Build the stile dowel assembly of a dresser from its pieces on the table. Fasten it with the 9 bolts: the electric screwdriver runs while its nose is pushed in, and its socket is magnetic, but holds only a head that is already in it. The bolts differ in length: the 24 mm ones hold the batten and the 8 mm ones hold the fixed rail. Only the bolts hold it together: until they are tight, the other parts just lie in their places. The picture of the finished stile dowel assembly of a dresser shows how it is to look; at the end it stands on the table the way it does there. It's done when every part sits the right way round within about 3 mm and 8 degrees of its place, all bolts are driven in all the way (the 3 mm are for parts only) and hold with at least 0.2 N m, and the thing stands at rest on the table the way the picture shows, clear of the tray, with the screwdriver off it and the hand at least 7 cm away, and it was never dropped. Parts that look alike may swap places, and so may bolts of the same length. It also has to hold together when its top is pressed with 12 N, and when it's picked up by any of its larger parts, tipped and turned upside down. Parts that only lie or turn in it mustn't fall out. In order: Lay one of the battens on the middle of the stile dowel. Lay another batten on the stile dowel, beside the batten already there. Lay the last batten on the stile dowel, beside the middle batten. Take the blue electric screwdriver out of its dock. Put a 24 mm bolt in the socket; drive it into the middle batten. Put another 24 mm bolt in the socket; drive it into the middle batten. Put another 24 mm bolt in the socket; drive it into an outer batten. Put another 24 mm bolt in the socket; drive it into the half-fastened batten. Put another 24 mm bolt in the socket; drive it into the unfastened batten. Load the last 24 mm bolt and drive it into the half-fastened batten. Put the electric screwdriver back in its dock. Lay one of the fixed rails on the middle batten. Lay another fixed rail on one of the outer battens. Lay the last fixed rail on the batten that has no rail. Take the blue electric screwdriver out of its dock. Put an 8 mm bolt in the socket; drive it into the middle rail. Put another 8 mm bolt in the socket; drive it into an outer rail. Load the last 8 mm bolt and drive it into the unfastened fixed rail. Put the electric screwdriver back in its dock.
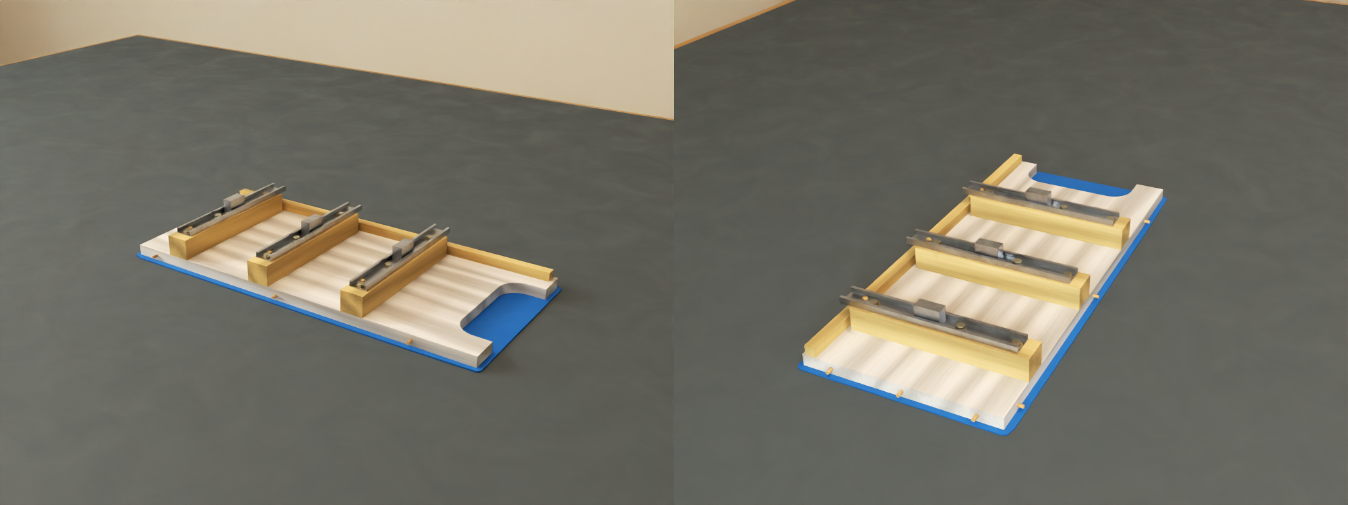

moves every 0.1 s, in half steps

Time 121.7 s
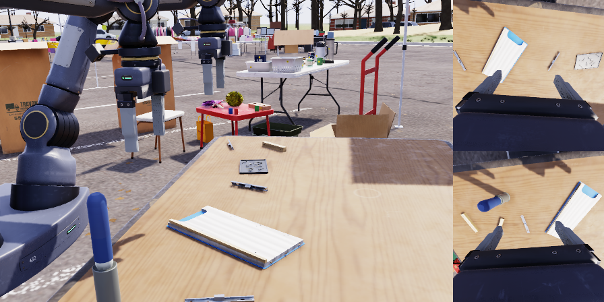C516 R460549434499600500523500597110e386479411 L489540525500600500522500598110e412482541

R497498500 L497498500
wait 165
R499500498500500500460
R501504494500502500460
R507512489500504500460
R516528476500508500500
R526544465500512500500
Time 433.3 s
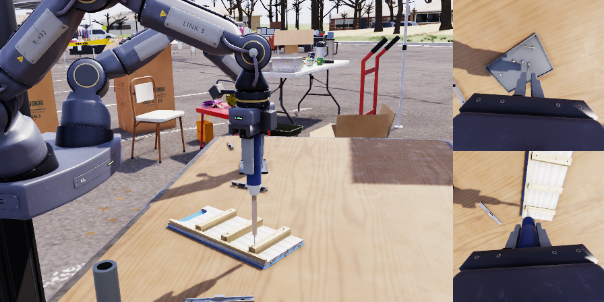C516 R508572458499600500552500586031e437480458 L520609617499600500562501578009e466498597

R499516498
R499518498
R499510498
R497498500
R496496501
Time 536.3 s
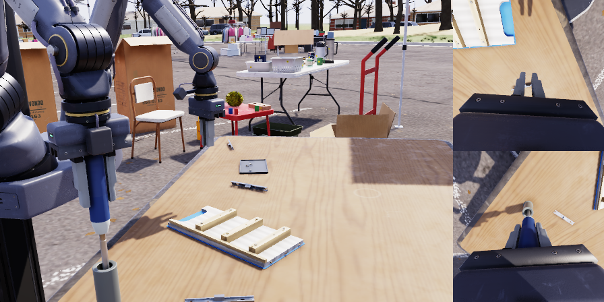C516 R444568407499600501580500561031e395458440 L481580542500600500439500580012e433460552

R498558501
R497552503
R497536503
R497526503
R499516498
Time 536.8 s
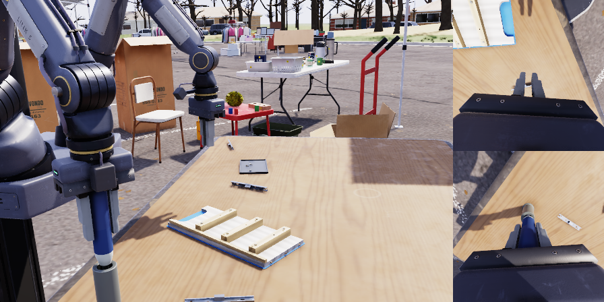C516 R444580407500600501580500561031e403462438 L481580542500600500439500580012e433460552

R500512500
R500508500
hold
R500498503
R500498503
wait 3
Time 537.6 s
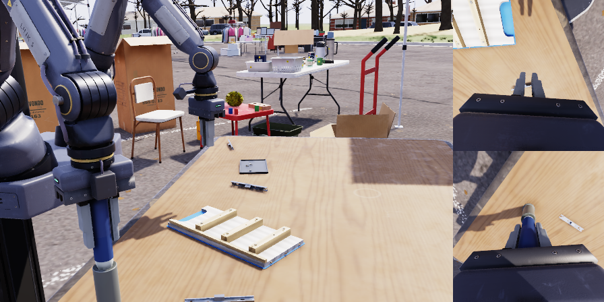C516 R444583407499600500580500561031e405463437 L481580542500600500439500580012e433460552

R500500503500500497530
hold
hold
R501498502500500500500
hold
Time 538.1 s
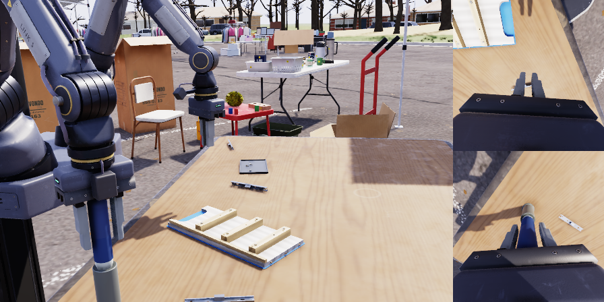C516 R444583407500600500580500561051e405463437 L481580542500600500439500580012e433460552

hold
R497498503
hold
R498496501
R498486501
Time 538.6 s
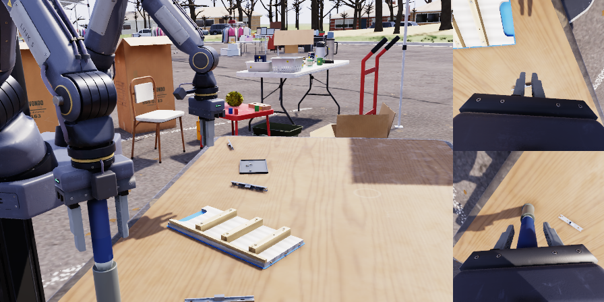C516 R444583407500600500580500561061e405463437 L481580542500600500439500580012e433460552

R498470501
R500446500
R500426500
R500414500
R498414501
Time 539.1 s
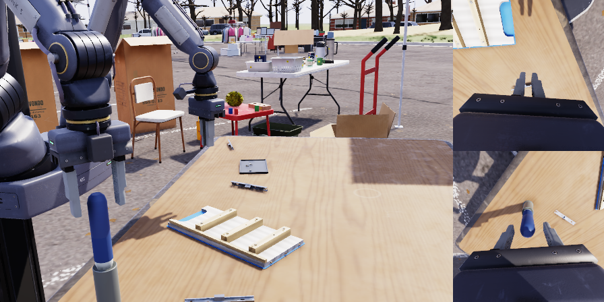C516 R444566407500600500580500561061e395458440 L481580542500600500439500580012e433460552

R498416501
R496422501
R498442501
R501466502
R501484502
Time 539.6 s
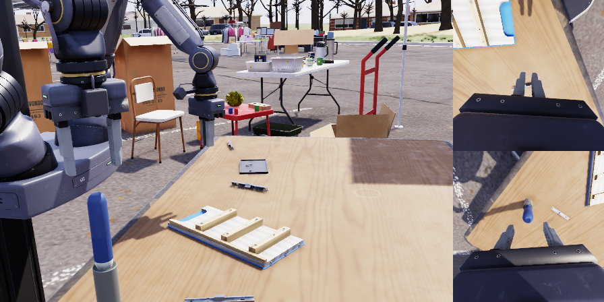C516 R445552407500600500580500560061e386455442 L481580542500600500439500580012e433460552

hold
R497498503
hold
hold
hold
hold
hold
hold
hold
hold
hold
R498498501
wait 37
R498498501500500500466
R506498501500496500500
R516496500500490500500
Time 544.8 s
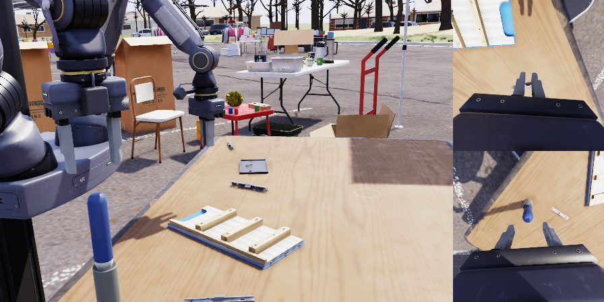C516 R445551407500600500580500561059e386455442 L481580542500600500439500580012e433460552

R536494499500478500500
R556494495500466500500
R570506491500458500500
R578522487499452498500e580530493
R578544487499452498500
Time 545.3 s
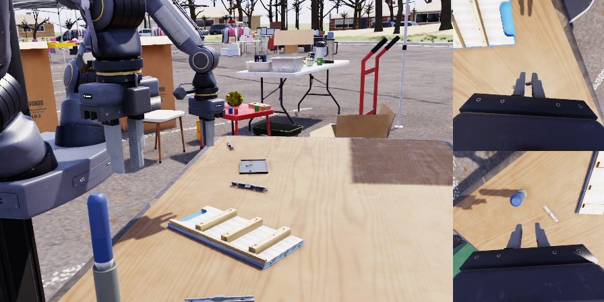C516 R460553405499600501557500582027e400460441 L481580542500600500439500580012e433460552

R572560489499454498500
R566574489500458500500
R562580490500462500500
R556586489499468498500
R550592492500470497500
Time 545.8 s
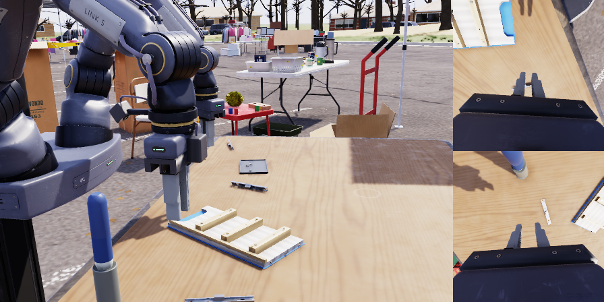C516 R476570402499600501526500596027e420473435 L481580542500600500439500580012e433460552

R543594493500474497500
R539594494499474498500
R536588493499476498500
R530574496499480498500
R522556498499486498500
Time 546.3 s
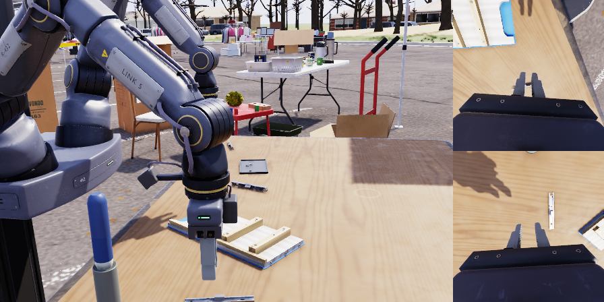C516 R487595399499600501502499600027e432490430 L481580542500600500439500580012e433460552

R514536498499490498500
R507516499
hold
hold
hold
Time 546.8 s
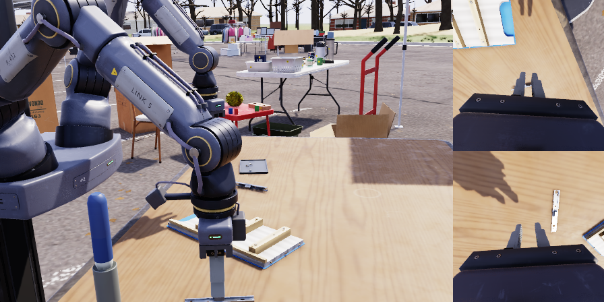C516 R490601399499600501497499600027e435495429 L481580542500600500439500580012e433460552

hold
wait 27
R498500507
R497500515
R497506528
R496512542
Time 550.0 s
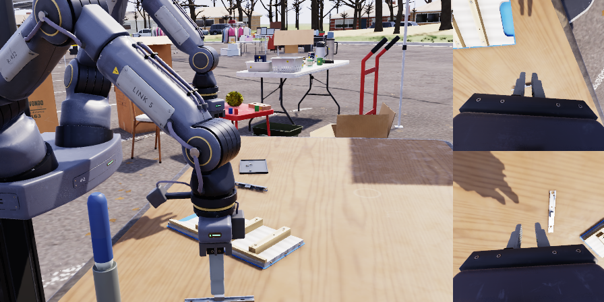C516 R489602403500600500498499600027e435494430 L481580542500600500439500580012e433460552

R496520555
R496528561
R496536558
R496540548
R497536534
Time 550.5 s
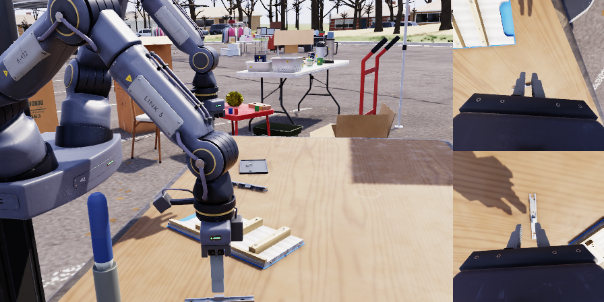C516 R489610416499600500497500600027e438494435 L481580542500600500439500580012e433460552

R495534525
R499528514
R499526506
R500520503
R498512501
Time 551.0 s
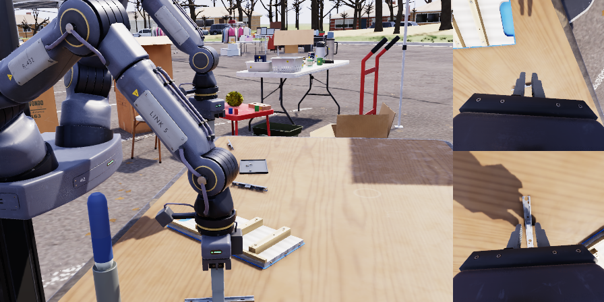C516 R489617418499600500497500600027e441499436 L481580542500600500439500580012e433460552

hold
R500500500
hold
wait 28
R498500501500500500474
hold
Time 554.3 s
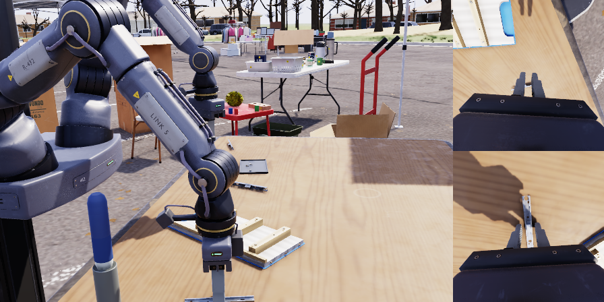C516 R489618418500600500497500600027e442499436 L481580542500600500439500580012e433460552

hold
hold
hold
hold
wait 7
R498494501
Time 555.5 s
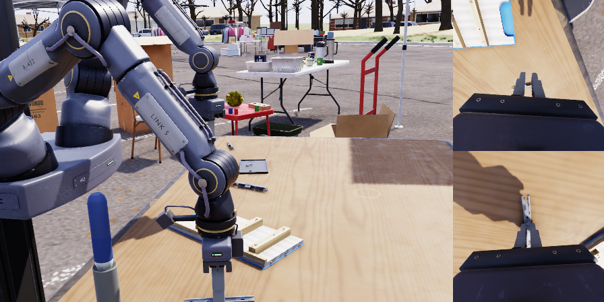C516 R489618418499600500497499600007e442500436 L481580542500600500439500580012e433460552

R498488501
R498478501500502500500
R498468504
R500460513500510500500
R504456523500522500500
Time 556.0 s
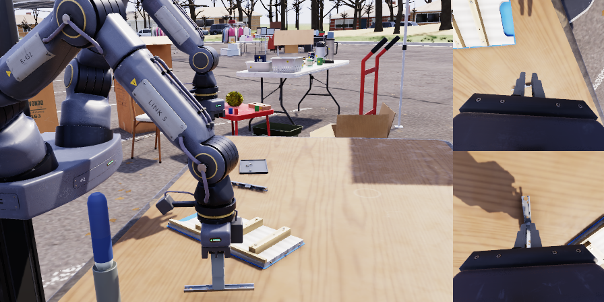C516 R489611420500600501503499600007e440495437 L481580542500600500439500580012e433460552

R505458537500540500500
R507462552500554500500
R507466562500564500500
R510468565500568500500
R508472563500568500500
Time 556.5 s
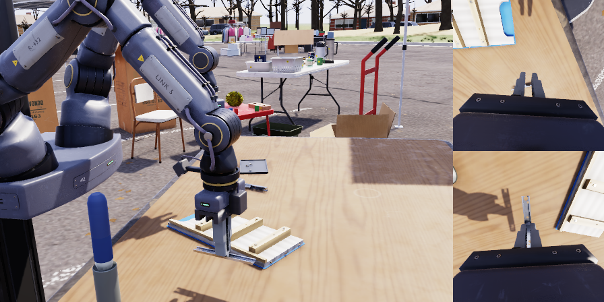C516 R491603432500600500546500589007e440488450 L481580542500600500439500580012e433460552

R510478565501570502500
R510484562500568500500
R511486563500570500500e509498573
R510490565500568500500
R511490563500570500500
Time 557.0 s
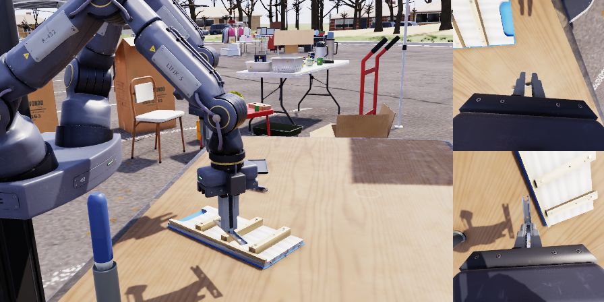C516 R495599450500600500592501539007e442485468 L481580542500600500439500580012e433460552

R512490561500568500500
R511490563500570500500
R510494565500570500500
R510500562500570500500
R510504562500570500500
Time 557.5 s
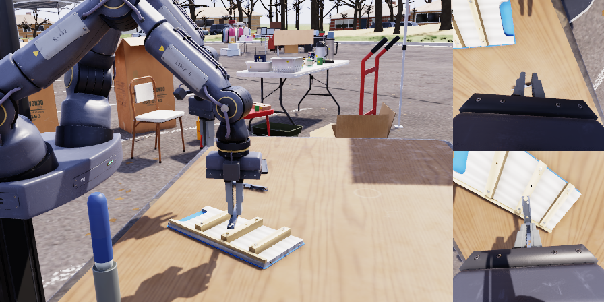C516 R498598466499600499597501477007e442488484 L481580542500600500439500580012e433460552

R509510560500570500500
R508512556499564498500
R505516550500558497500
R505520537502544499500
R504524523500528500500
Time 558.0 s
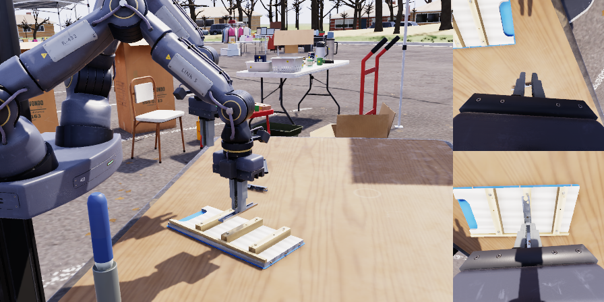C516 R501602479499600499575500434007e442494497 L481580542500600500439500580012e433460552

R500520513500514500500
R499514506
R498506501
hold
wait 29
R497500500
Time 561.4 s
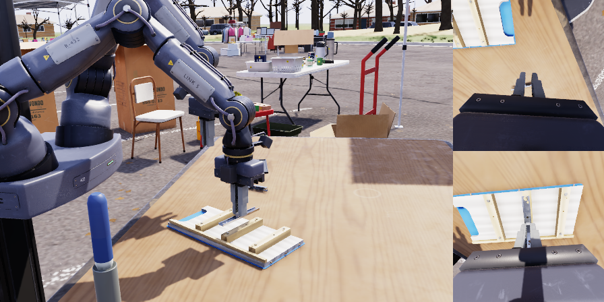C516 R501605480499600499572500431007e443496498 L481580542500600500439500580012e433460552

R499504498
R499510498
R499518498
R499522498502502499500
R499520498
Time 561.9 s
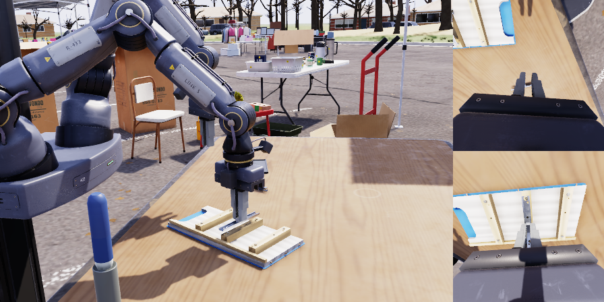C516 R501609480499600500572500430007e445498498 L482580542500600500439500580012e433460552

R500514500
R498508501
R497508500
R493508498
R493510498
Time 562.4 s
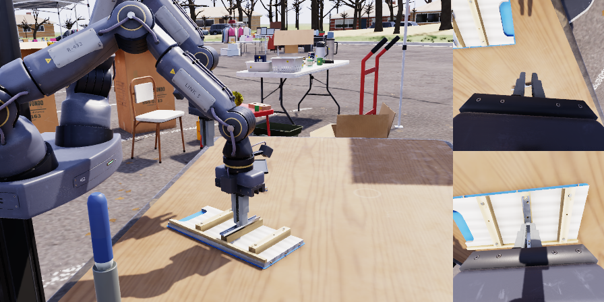C516 R501611480500600500572500430007e445500497 L481580542500600500439500580012e433460552

R492510496500496500500
R492510496500494500500
hold
R495510497
R495508497498504501500
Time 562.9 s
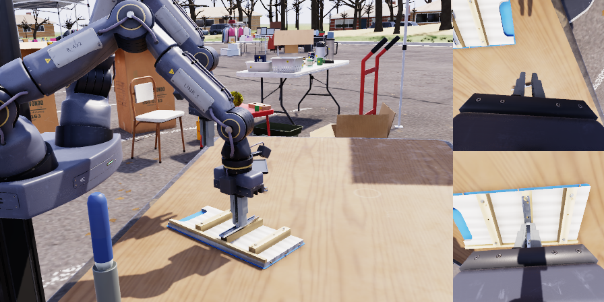C516 R501611480501600500573500432007e445499497 L481580542500600500439500580012e433460552

R495508497498508501500
R496508498498508501500
hold
R497504503501498502500
R500506503501492502500
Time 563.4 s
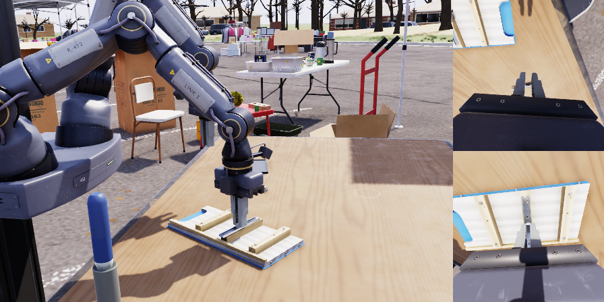C516 R501611479500600499571499430007e445500498 L481580542500600500439500580012e433460552

hold
hold
R500504503502500499500
R500504503502506499500
R497504500500508500500
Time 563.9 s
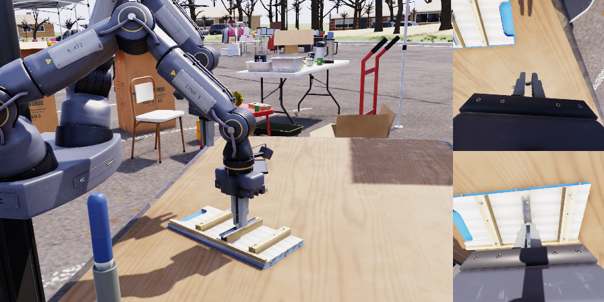C516 R501611479499600500571500430007e446500497 L481580542500600500439500580012e433460552

R496504498
R495504497500498500500
R495504497500494500500
R494504499
R494504499500500500500
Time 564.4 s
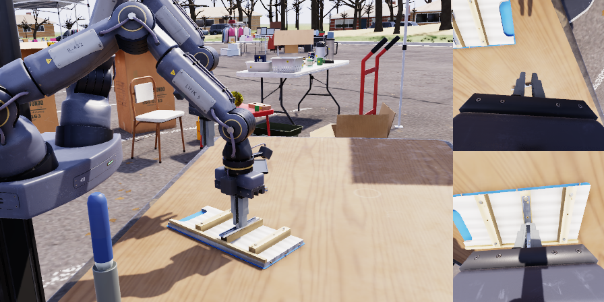C516 R501611479500600500572500431007e446500497 L482580542500600500439500580012e433460552

R496504501
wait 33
R496502501
R498502501500500500515
R498502501500500500513
hold
hold
hold
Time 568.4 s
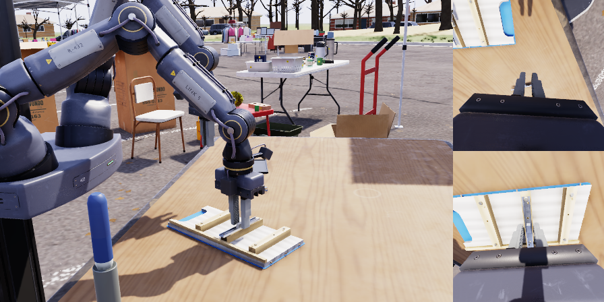C516 R501612480500600500572500430021e446500497 L482580542500600500439500580012e433460552

R497492500
R497486500
R499472498
R499460498
R499450498
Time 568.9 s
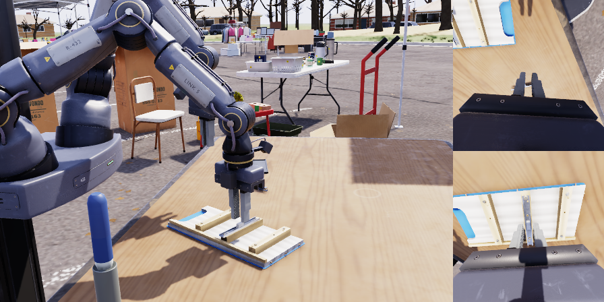C516 R501607479500600500572500430020e444497497 L482580542500600500439500580012e433460552

R497450500
R499456498
R497472500
R497484500
hold
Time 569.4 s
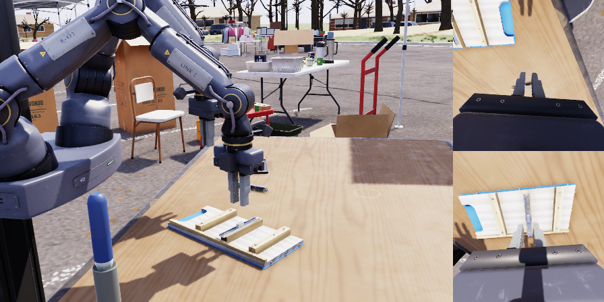C516 R501598479500600500572500430020e441492497 L481580542500600500439500580012e433460552

hold
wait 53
L500500500500504500514
L503504500500510500500
L508512501500522500500
L517520502500538500500
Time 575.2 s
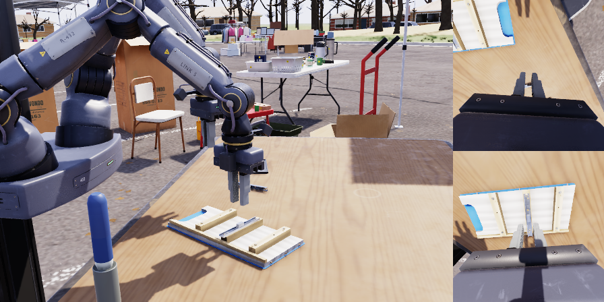C516 R501598479500600500572500430020e441492497 L482581542499600500443500582012e435461553

L525528502500550500500
L528536503499560498500
L531540503499566498500
L530540501500568500500
L530536501502566499500
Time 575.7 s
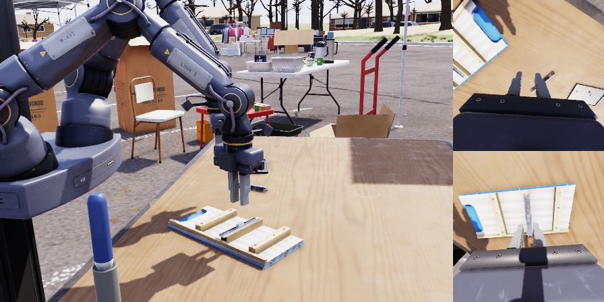C516 R501598479500600500572500430020e441492497 L490591543499600500496500600026e446468556

L530536501500568497500
L528534503499564498500
L525532502500558500500
L518524500500546500500
L512516498500530500500
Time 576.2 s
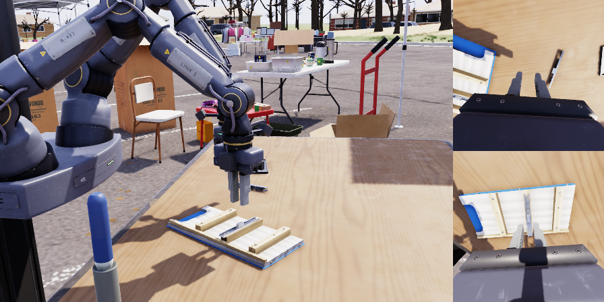C516 R501598479500600500572500430020e441491497 L497599543499600500548500588026e456476560

L506508501499516498500
hold
hold
hold
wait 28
L501498502
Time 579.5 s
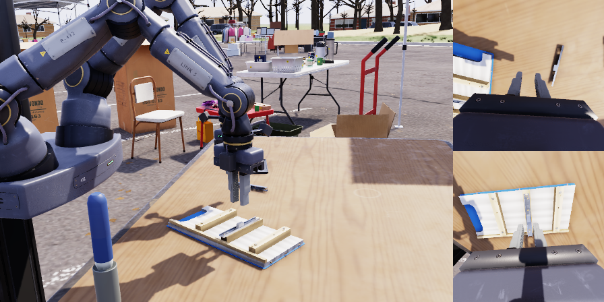C516 R501598479500600500572500430020e441492498 L498601543500600500554500584026e457477561

L508500506
L520506515
L534512521
L546522530
L554530536
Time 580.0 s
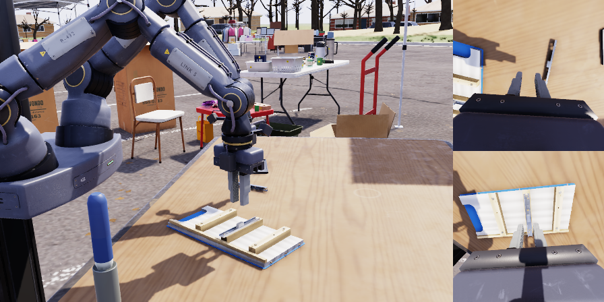C516 R501598479500600500572500430020e441492497 L504602547500600500554500584026e461482563

L554536536
L549542534
L540546526
L528546518
L515538508
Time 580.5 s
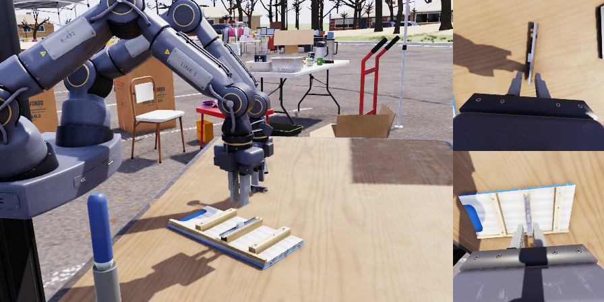C516 R501598479500600500572500430020e441491497 L517615555499600500554501584026e470494567

L507532505
L500520500502500499500
L497512500
L497506500
hold
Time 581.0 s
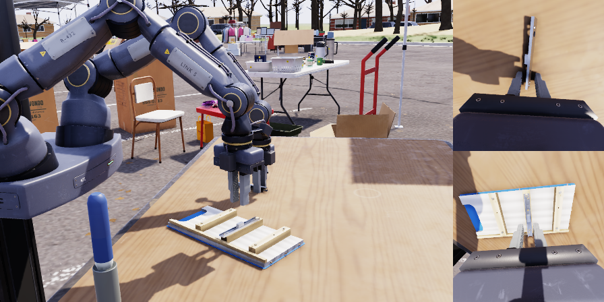C516 R501598479500600500572500430020e441491498 L518620556500600500554500584026e472499567

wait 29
L497502500500500500494
hold
hold
hold
L497502500500500500504
L497502500500500500504
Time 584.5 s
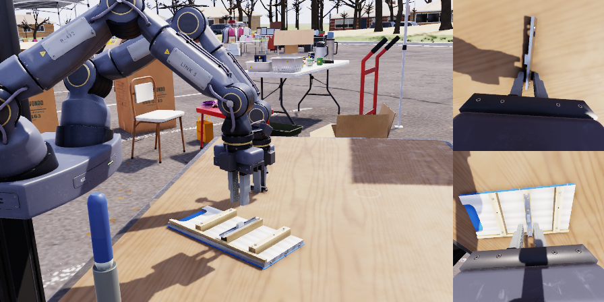C516 R501598479500600500572500430020e441492497 L518620556500600500554500584020e472499567

hold
L497502500500500500504
hold
L497502500500500500504
hold
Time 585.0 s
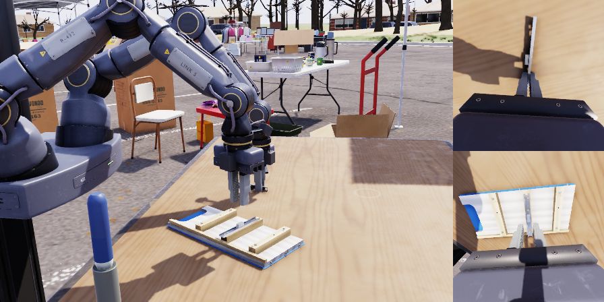C516 R501598479500600500572500430020e441492497 L518620556500600500554500584004e472498567

L497502500501500502504
hold
L497502500500500500500
hold
hold
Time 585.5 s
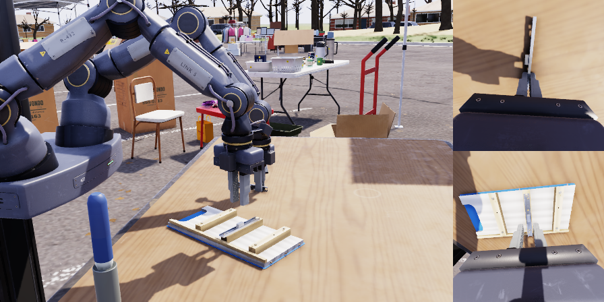C516 R501598479500600500572500430020e441492497 L518620556500600500554500584004e472499567

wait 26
R497498500502500499506
R494494505507502502500 L497496500
R489488512515506503500 L497488500
R484476524529510507500 L497474497500498500500
R474466535544516513500e504478442 L495460494
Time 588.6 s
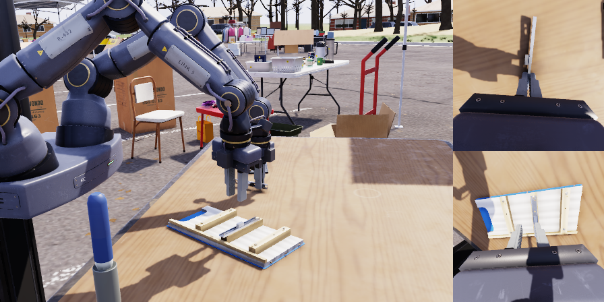C516 R499595483497599515568513428026e441489493 L518617556500600500553500585004e471497567

R469456544555518516500 L487450485497492497500
R465448552564522520500 L479442475495484497500
R467442554566522523500 L469434463491474495500
R468440553569520526500 L462428454488468492500
R469438550568518529500 L454428448487464490500
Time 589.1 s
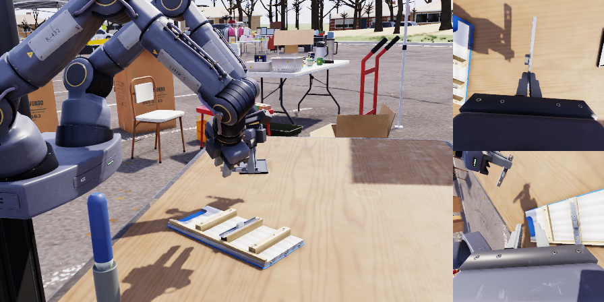C516 R491581497487574566547563438026e441485473 L511601548506600493535504593004e462483566

R467440548565516531500 L450428443485462492500
R470444548561512530500 L448428441482460494500
R473452546553510526500 L451432444482460494500
R479466544541506521500 L453432443481460495500
R482478538527504514500 L453432440481462495500
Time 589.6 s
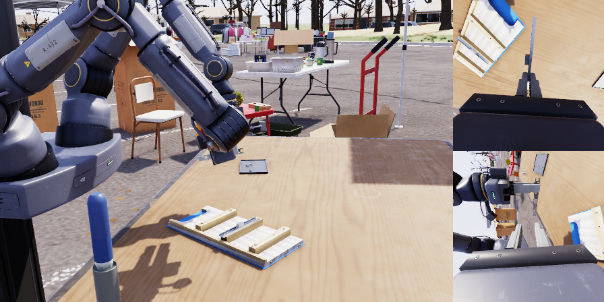C516 R485569508482534592525592471026e444490461 L499583533516597481501519598004e446467564

R487492529514502507500 L458438447482466497500
R493500519 L463446453483472498500
R496504511501500502500 L472462466487480497500
L482476481493486498500
L491490492
